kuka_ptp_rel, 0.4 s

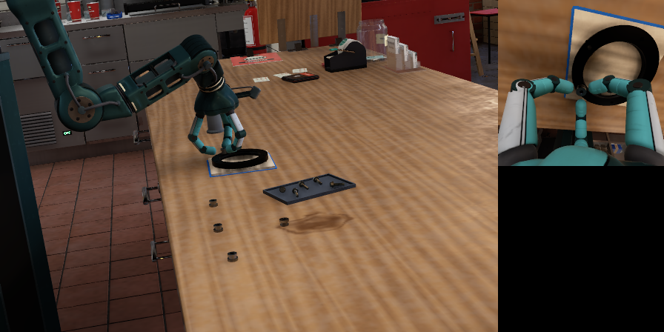R joints -39 6 106 33 -87 128, 332 278 782, 2 2 -100, 10 -99 -2, 29, tips 0 -22 137, 19 11 136, -21 12 138. Torso joints 647. Base. Camera 995 -1219 1194, -36 89 -27, 93 35 -11

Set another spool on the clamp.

PTP_REL {A1 12.41, A2 -2.60, A3 7.31, A4 5.42, A5 -6.05, A6 0.36}
GRIP(27.8)
SET_middle({middle_x 2.2, middle_y -1.2, middle_z -1.0})
